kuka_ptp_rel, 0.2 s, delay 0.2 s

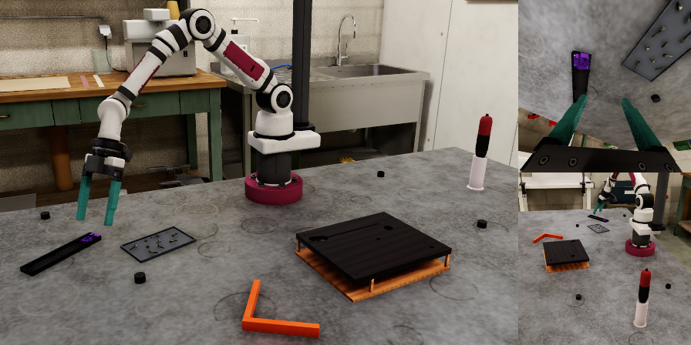R joints 79 44 92 25 31 -69, 161 -508 87, 31 -30 -90, 71 71 1, 66. Camera 1182 -538 537, -87 36 -34, 38 92 0

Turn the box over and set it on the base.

PTP_REL {A1 1.81, A2 1.87, A3 -0.28, A4 7.84, A5 -1.91, A6 -6.51}
